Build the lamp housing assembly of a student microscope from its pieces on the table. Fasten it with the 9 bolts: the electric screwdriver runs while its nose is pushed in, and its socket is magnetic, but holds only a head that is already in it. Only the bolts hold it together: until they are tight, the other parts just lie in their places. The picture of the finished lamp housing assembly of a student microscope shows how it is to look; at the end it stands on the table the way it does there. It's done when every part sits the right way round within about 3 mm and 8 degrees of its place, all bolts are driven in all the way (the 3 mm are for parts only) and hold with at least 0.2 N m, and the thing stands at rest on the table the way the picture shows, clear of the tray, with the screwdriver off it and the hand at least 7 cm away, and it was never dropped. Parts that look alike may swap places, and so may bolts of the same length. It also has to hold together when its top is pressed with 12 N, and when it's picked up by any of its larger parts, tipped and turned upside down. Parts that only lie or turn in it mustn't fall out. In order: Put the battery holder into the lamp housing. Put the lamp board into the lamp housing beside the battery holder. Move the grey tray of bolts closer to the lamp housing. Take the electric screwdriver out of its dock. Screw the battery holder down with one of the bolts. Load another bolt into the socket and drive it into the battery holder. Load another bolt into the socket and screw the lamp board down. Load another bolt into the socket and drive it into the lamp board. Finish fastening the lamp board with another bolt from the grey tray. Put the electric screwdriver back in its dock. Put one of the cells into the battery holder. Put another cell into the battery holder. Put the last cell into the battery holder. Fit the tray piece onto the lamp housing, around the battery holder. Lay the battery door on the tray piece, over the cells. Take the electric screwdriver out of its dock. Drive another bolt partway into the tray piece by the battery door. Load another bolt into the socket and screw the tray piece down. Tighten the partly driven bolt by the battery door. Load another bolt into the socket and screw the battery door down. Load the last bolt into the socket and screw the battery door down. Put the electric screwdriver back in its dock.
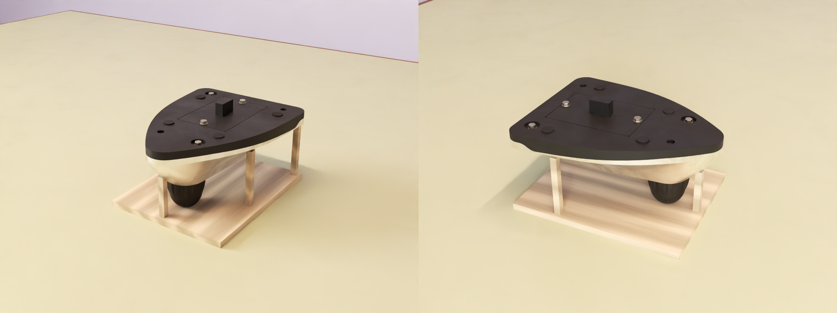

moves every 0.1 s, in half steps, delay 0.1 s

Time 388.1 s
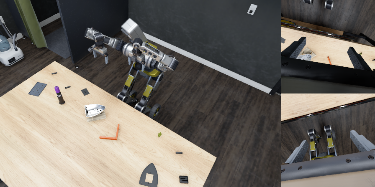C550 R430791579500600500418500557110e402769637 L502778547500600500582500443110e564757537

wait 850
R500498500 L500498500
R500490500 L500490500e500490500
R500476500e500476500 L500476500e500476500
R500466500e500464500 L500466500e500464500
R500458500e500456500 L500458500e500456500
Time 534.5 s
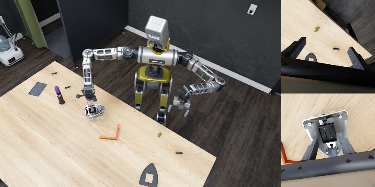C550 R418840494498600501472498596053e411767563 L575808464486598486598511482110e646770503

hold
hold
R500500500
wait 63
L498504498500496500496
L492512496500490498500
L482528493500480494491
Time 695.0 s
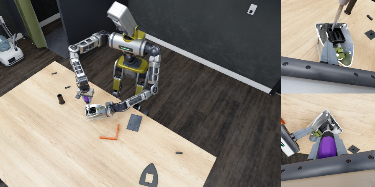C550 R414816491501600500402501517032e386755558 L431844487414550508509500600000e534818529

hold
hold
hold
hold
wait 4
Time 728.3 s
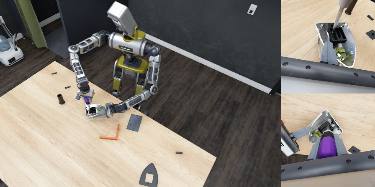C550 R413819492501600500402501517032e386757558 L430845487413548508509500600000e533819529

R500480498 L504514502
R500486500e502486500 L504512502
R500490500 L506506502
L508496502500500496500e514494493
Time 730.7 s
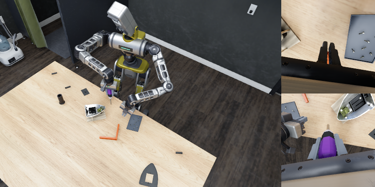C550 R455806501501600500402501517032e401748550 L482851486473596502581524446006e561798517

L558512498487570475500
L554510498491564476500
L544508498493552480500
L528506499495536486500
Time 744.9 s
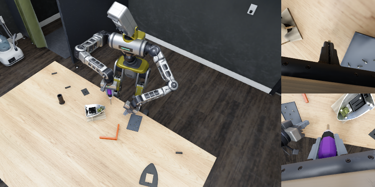C550 R455806501501600500402501517032e401748550 L480854491449586501584550478002e572802525

L463492514543446532500
L463490514547450532500
L465488513549452532500e499522524
L465490513551456530500
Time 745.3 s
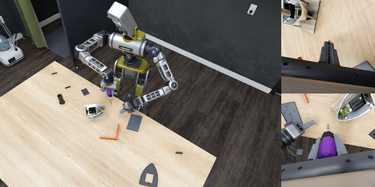C550 R455806501501600500402501517032e401748550 L472852494429570502567568531002e572808531

L465490513553460532500
L465490515557462532500
L467488515559466532500
L467488513561470531500
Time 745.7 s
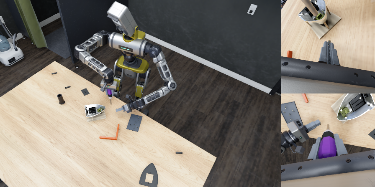C550 R455806501501600500402501517032e401748550 L464850497413550501534557575002e571814537

L469488513561474531500
L470490511557480528500
L474492509551484524500
L482494509537490518500
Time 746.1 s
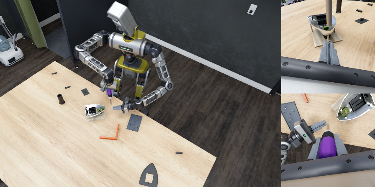C550 R455806501501600500401501517032e401748550 L457847500404528501507520598002e566822544

L488494506522494511500
L494496502512496505500
L498500500
hold
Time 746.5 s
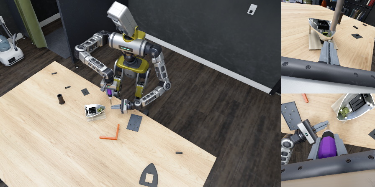C550 R455806501501600500402501517032e401748550 L454846501402518500500500600002e563825547

hold
hold
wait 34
R500504500
R500512500
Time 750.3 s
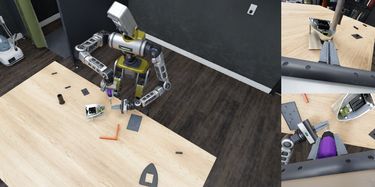C550 R455806501501600500402501517032e401748550 L454846501402518500500500600002e562825547

R498522500
R498530500e498510500
R498530500
R500522500 L500498500
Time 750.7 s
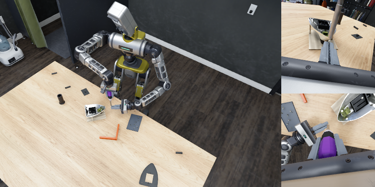C550 R454812501501600500402501517032e401750550 L454847501402518500500500600002e563825547

R500516502
R498516502
R498514500
hold
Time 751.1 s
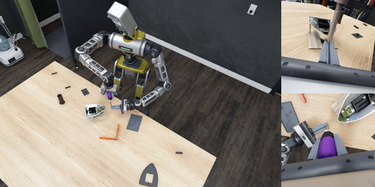C550 R454815501501600500401501517032e401752549 L454847501402519500500500600002e563825547

R500508502 L500492500500500506500
L500492500500500510500
R500508500 L498492500499500516500
R498506500 L496494500499500522500
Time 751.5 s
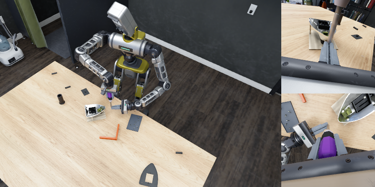C550 R454815501501600500401501517032e401752549 L454847501401515500500500600002e562826548

L498496502501500522500
L498496502501500518500
L498496500501500512509
hold
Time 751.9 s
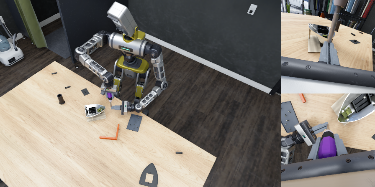C550 R454815501501600500401501517032e401752549 L454847501400502500500500600002e557830553

R500502500
R502500502
R500500502
hold
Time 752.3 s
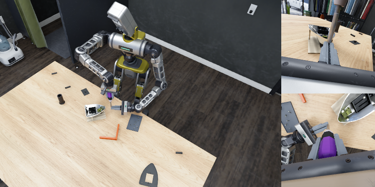C550 R454815501501600500402501517032e401752549 L454846501400500500500500600002e556830553

hold
hold
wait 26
L500498502500500502514
L500498502500500502508
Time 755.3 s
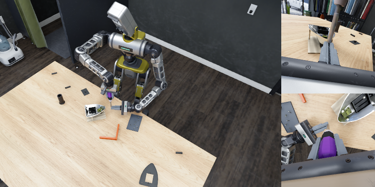C550 R454814501501600500402501517032e401752550 L454847501400501500500500600002e556830553

L500500502500500500497
L502504500500500500497
L500504500500500500497
R500498500 L500502500500500500497
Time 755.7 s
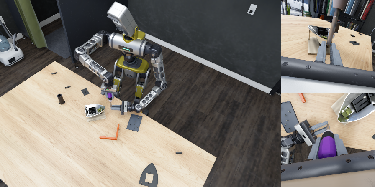C550 R454815501501600500401501517032e401753549 L454846501400500500500500600012e556830553

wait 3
R500496500
hold
R500490500
R500484500 L502502500
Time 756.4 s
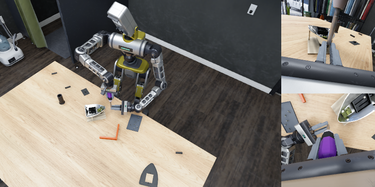C550 R454815501501600500402501517032e401753549 L454846501400499500500500600010e556830553

R500476500 L506504500500500498500
R494466500 L512508499
R480458499 L518508501
R466458497 L516498499500500498505
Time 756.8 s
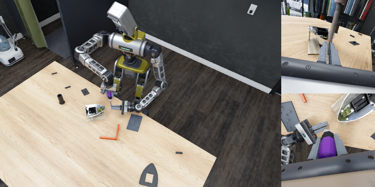C550 R454811501501600500401501517032e401751550 L455846501400500500500500600005e556830554

R442462494e471478521 L506488496500504496500
R424470491 L494474490498506492497
R411490490 L473464483495510484500
R409512490 L453458474495514478506
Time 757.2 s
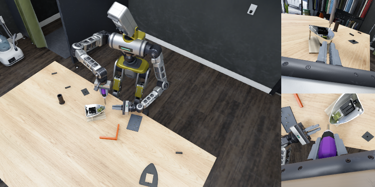C550 R442803500501600500401501517032e394747554 L456843500400503503503501600002e559828551

R420530491 L437462469495518472500
R436538495 L429472467495520466497
R458538498e484514509 L424486463493522464500e418434405
R478532499 L426500461493524466500
